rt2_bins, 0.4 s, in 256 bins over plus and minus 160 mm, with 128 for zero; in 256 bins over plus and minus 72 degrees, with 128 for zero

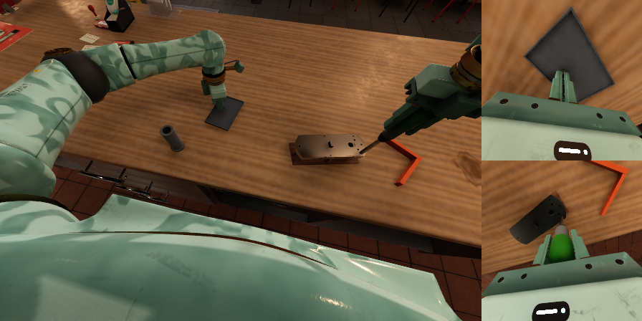R 464 -287 190, 0 0 -100, -12 -99 0, 35. L 578 190 15, 0 0 -100, -89 -45 0, 2. Base. Camera 170 14 485, 40 9 -91, 23 -97 0

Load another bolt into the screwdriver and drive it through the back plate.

0 128 129 126 128 128 128 197 128 129 131 128 128 128 255 128 128 128
